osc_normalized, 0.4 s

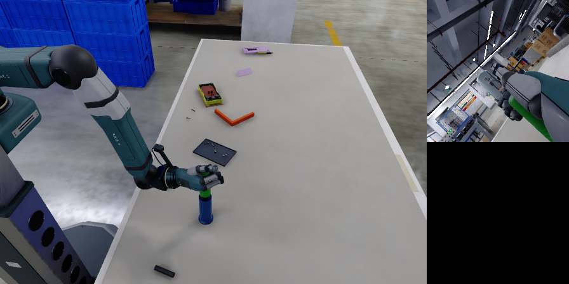R 37 -684 973, 53 -83 15, -85 -52 12, 0, tips 68 94 79, 22 43 77, 5 41 75. Base. Camera -517 -731 1551, 74 11 -66, 14 -99 0

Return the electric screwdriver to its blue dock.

[0.000, 0.000, 0.000, 0.000, 0.000, 0.000, 1.00, -0.011, 0.005, -0.002, 0.004, 0.085, 0.070, 0.000, 0.088, 0.096, 0.000, 0.000, 0.000]
